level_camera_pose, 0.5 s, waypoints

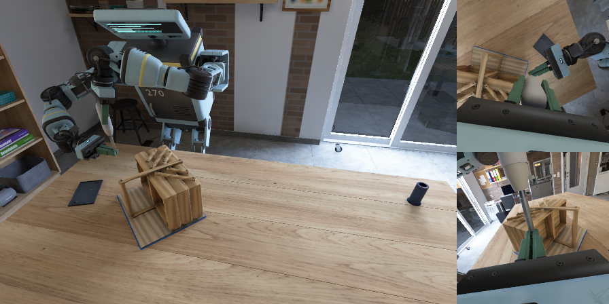R -448 520 806, 97 10 -22, -22 0 -97, 3. L -444 374 797, -20 97 -14, -61 -1 80, 33. Base. Camera 1468, 0 54 84, 100 0 0
R388630451597510478478500403003 L389593449480597486439499580033 B500500500

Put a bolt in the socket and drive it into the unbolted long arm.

R388629451597510478478499402004 L389592449480597486440499580000
